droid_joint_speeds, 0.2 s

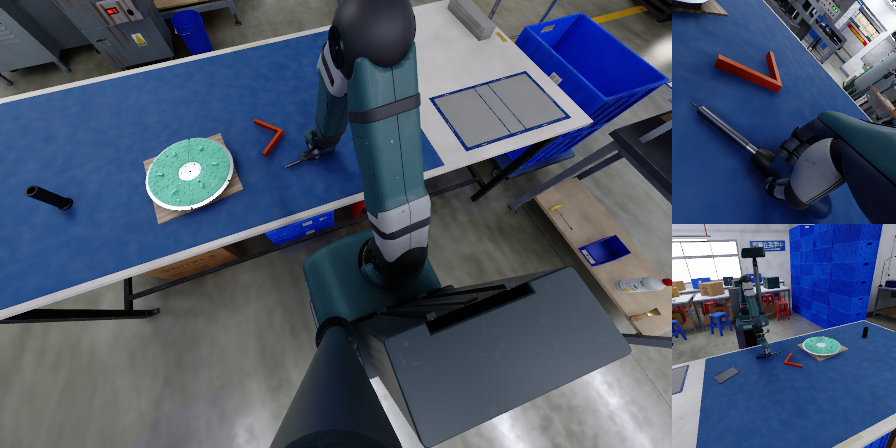R joints -4 31 128 -16 -1, 542 51 22, 0 -1 -100, 100 9 0, 24, tips 16 29 123, 21 68 125, 4 69 125. Torso joints 550. Base. Camera -7 155 715, 34 -12 -93, -33 -95 0

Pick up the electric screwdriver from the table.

[0.00, -0.03, 0.01, 0.03, 0.00, 0.90, 0.000, 0.000, 0.000, 0.000, 0.000, 0.000, 0.000, 0.000, 0.000, 0.000, 0.000, 0.000, 0.00]
